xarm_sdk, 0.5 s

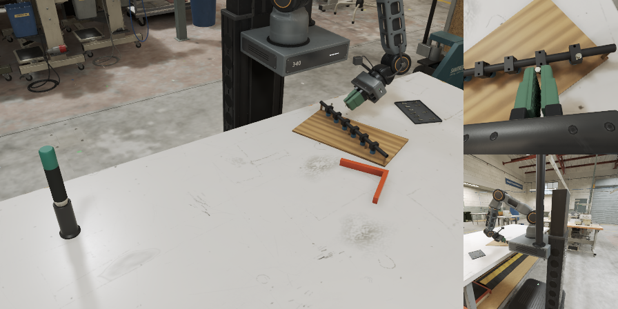R 425 -15 71, -11 -80 -59, -99 15 -2, 6. Base. Camera 1317 -970 732, -71 41 -57, 50 86 -1
arm.set_servo_cartesian([424.5, -15.0, 70.6, -178.0, -53.6, -100.2])
arm.set_gripper_position(54)
base.move(0.0, 0.0, 0.0)

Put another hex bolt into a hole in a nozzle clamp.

arm.set_servo_cartesian([422.9, -21.0, 65.9, -178.5, -53.7, -99.7])
arm.set_gripper_position(0)
